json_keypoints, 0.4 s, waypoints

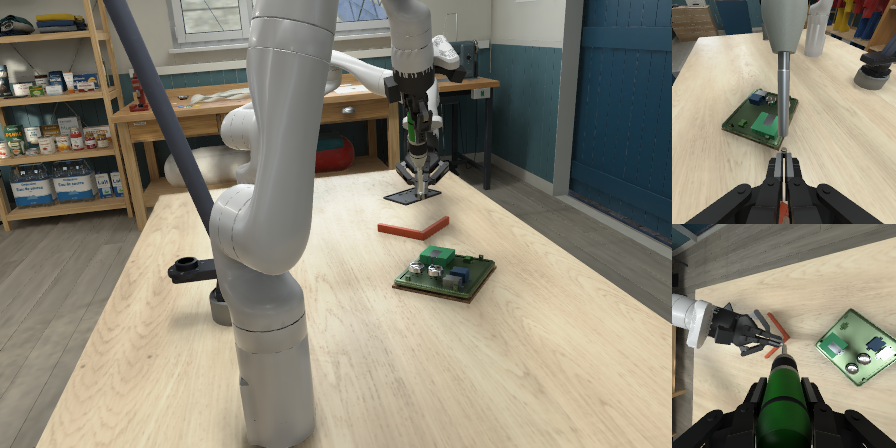R 387 110 1059, 17 44 -88, 4 -90 -44, 37. L 429 225 892, -28 -75 -60, -94 34 1, 2. Camera 70 -945 1265, 12 93 -34, 99 -16 -7
{"right": {"points": [366.8, 57.2, 1164.5, 386.2, 135.9, 1071.5, 388.2, 84.7, 1046.1]}, "left": {"points": [462.2, 315.6, 963.6, 418.7, 228.9, 892.1, 439.4, 221.4, 892.0]}}

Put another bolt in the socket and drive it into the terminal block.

{"right": {"points": [366.6, 56.8, 1165.6, 386.2, 131.7, 1070.8, 388.0, 88.5, 1049.3]}, "left": {"points": [461.0, 310.5, 965.0, 418.1, 222.4, 895.0, 436.8, 215.5, 895.0]}}
